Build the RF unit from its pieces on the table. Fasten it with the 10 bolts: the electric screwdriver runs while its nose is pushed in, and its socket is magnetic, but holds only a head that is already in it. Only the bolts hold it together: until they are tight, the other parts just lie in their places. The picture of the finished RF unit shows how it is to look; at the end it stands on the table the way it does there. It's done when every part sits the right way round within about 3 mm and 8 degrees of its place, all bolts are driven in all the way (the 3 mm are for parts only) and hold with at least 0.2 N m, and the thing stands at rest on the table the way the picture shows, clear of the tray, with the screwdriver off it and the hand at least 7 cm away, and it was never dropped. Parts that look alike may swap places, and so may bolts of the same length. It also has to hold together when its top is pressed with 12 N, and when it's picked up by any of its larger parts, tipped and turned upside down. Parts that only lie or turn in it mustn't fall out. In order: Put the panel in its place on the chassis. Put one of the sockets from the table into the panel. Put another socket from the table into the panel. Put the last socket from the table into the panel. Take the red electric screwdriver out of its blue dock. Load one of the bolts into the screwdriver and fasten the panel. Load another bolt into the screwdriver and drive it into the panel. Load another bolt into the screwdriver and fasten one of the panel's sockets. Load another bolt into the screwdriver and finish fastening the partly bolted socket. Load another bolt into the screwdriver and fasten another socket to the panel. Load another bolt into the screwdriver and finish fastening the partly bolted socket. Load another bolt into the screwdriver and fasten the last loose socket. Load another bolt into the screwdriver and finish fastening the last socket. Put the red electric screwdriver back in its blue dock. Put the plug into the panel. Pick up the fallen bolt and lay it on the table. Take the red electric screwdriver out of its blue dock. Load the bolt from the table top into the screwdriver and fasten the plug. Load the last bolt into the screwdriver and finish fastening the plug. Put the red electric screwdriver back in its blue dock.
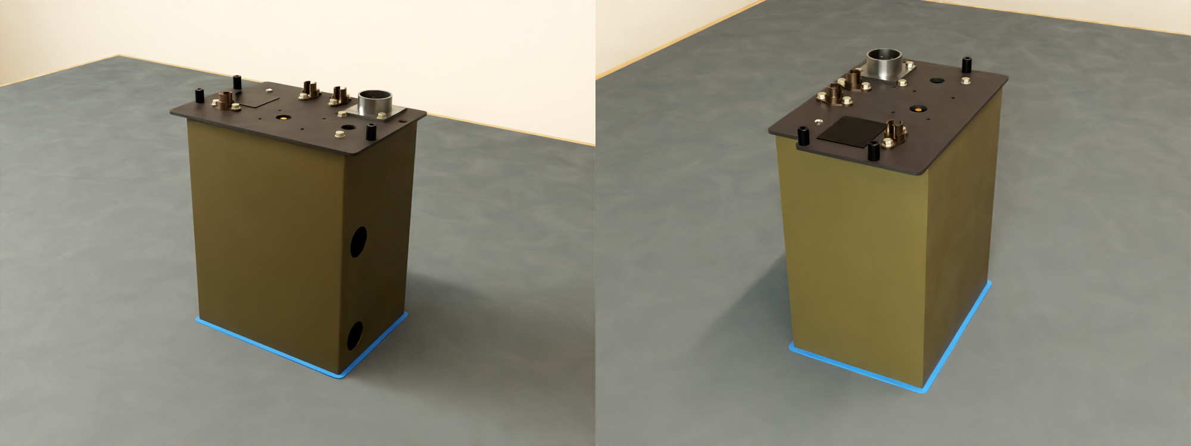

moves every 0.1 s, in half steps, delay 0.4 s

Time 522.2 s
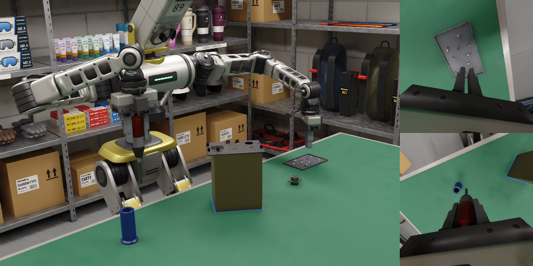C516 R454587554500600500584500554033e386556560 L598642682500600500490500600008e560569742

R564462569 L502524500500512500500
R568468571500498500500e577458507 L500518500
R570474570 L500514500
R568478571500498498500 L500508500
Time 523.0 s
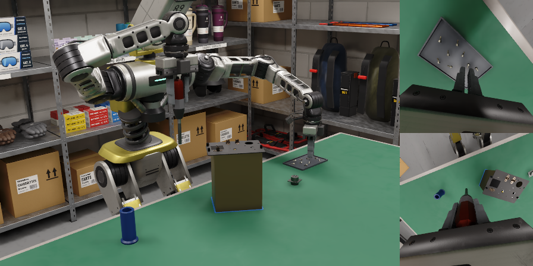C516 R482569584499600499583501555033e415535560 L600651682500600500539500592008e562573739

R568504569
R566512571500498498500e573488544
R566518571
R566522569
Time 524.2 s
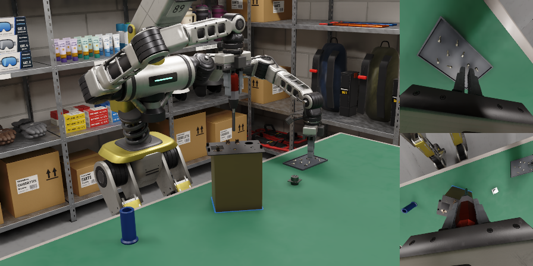C516 R524575626499600500582501558033e463530586 L600652682500600500538500592008e562573739

hold
hold
hold
hold
hold
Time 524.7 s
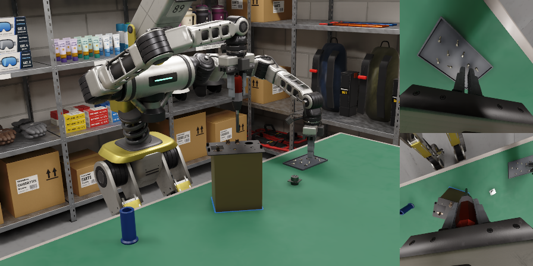C516 R526577628500600500582500558033e466531589 L600652682500600500538500592008e562573739

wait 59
L500502500
L500506502500504500500
L500510502
L500514500500504500500
L500514500500504500500
L500510500
L500506500
hold
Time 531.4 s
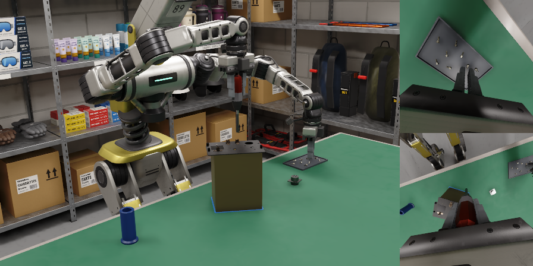C516 R526577628500600500582500558033e466531589 L600653682500600500540500592008e562574739

hold
hold
hold
hold
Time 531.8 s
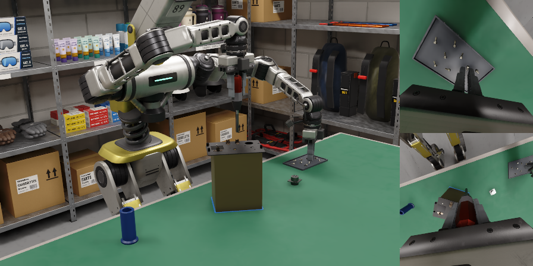C516 R526577628500600500582500558033e466531589 L600655682500600500541500591008e562575738

hold
hold
L500504500500500500492
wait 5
L500502502
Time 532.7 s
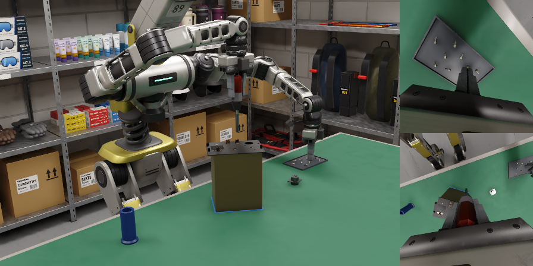C516 R526577628500600500582500558033e466531589 L600655682500600500542500591002e562575738

L500498502
L500492502
L500484500
L500482500
L500486500
L500492500
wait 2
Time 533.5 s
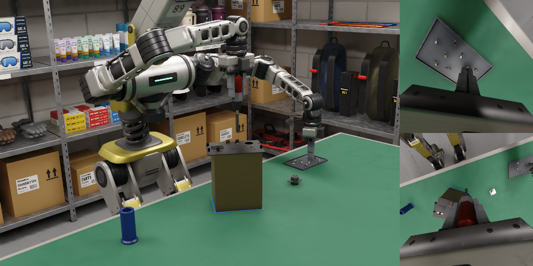C516 R526577628500600500582500558033e466531589 L600653683500600500541500591002e562574739

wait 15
L498496498
L494490497498498502500
L485482490495494507500
R502498498 L474474481491490513500
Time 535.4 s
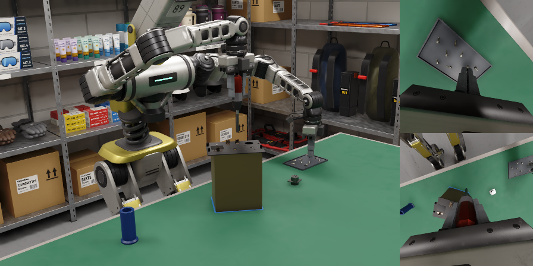C516 R526577628500600500582500558033e466531589 L600651683500600500541500591002e561573739

L458468469490484519500
L439464459487476528500
L426462450484470536500
L419464445481466542500
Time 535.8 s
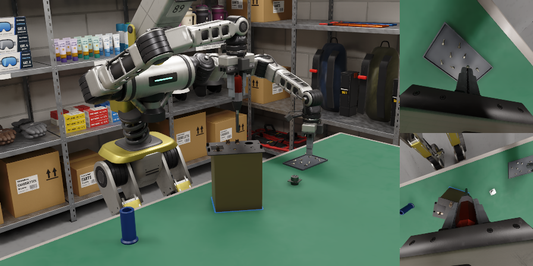C516 R526577628500600500582500558033e466531589 L598649682498600499540502592002e561573740

L415466439481464546500
L411464440486464550500
L406460438488468552500
L404456436488470554500
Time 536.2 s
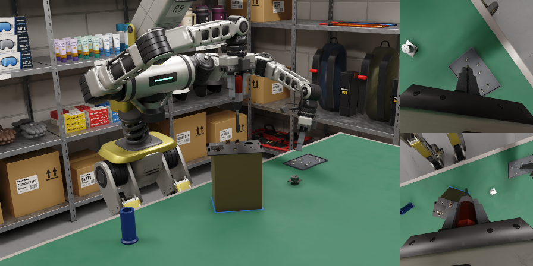C516 R526577628500600500582500558033e466531589 L584641672477596485518520596002e561571740

L406454436490470555500
L410458438494472557500e507508489
Re496492504 L413460440496476557500
L413456442496480557500
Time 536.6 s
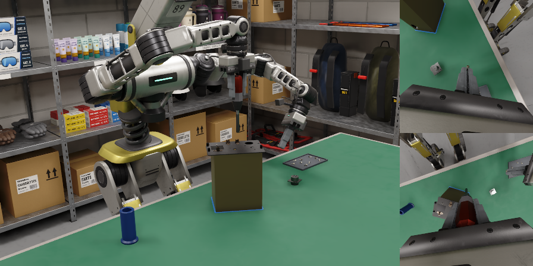C516 R526577628500600500582500558033e466531589 L567634660453582468488530595002e561572740

L417458445498482555500
L427464446499486548500
L440474450500490538500
L449486462499494526500
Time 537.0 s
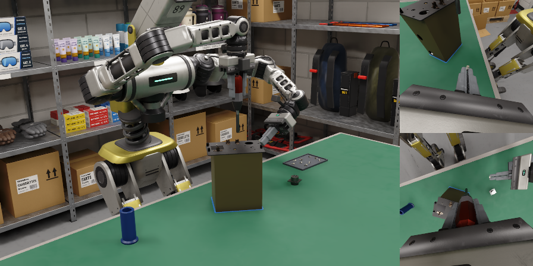C516 R526577628500600500582500558033e466530589 L548625647432556453458522588002e562574738

L463494472500496516500
L476498483499498508500
L486500487
L491502493
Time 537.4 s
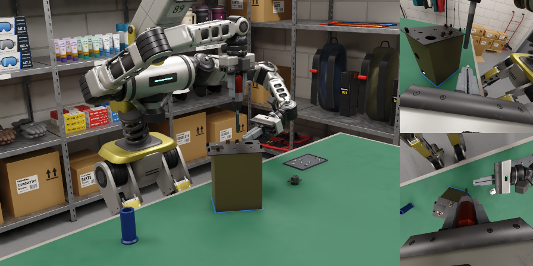C516 R526577628500600500582500558033e466530589 L532617635422530445444504583002e563579734

L493502495
hold
hold
hold
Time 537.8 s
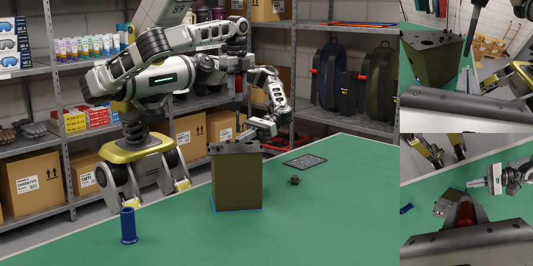C516 R526577628500600500582500558033e466530589 L526616631421523444442500581002e564583731

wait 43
R498502504
R497510506
R495516509
R495518509500498500500
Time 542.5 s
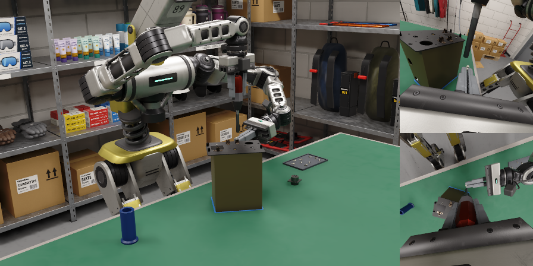C516 R526577628500600500582500558033e466530589 L525617630421523443442500581002e564583730

R496514504
R498508502
R500504500
hold
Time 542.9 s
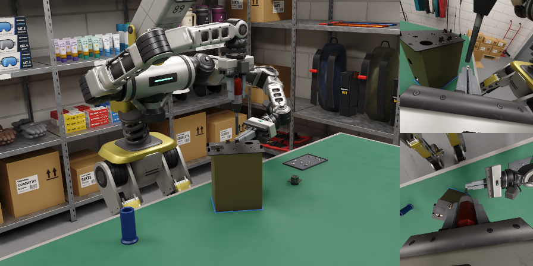C516 R525579629500600500582500558033e466531589 L525617630421523443442500581002e564583730

hold
R500498502
R500500502
R498500502
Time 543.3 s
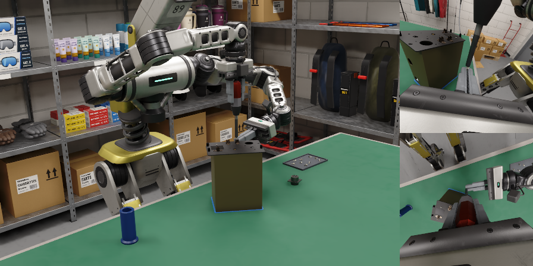C516 R525582630500600500581500558033e466532588 L525617630421523443442500581002e564583730

hold
R498500500 L500498500
hold
R500500498
hold
R502500498
R502500500
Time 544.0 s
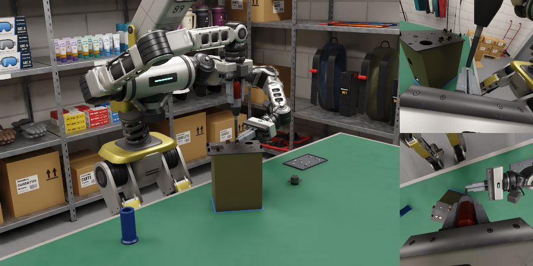C516 R525582630500600500581500558033e466532588 L525617630421524444442500581002e564583730

R502500502
hold
R500502500
hold
